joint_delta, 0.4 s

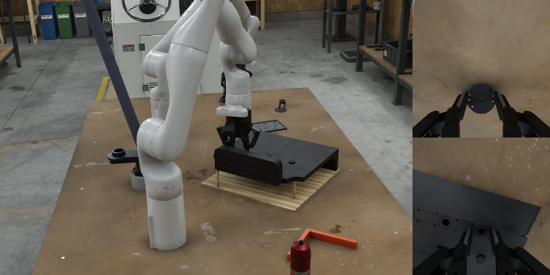R joints 41 27 -15 117 11 38 3, 284 -34 105, 0 0 -100, -91 41 0, 32. L joints -44 58 16 71 -7 72 24, 339 743 30, -28 -20 -94, 58 -82 0, 48. Camera 100 -1606 814, 5 92 -38, 100 -7 -4

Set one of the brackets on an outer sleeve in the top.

R481480487488482527520501 L496486496495500527507490
